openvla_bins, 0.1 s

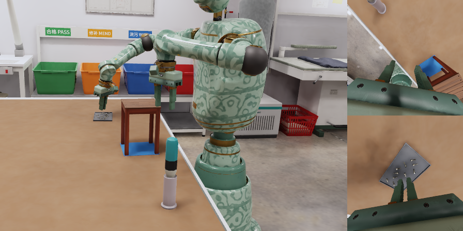R -371 -43 1963, -18 91 37, -51 24 -83, 10. L -30 -38 1299, -3 96 29, -78 -20 59, 52. Base. Camera 588, 5 -96 -28

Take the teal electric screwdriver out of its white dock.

127 128 129 128 128 128 23 131 134 110 129 113 124 120 128 128 128
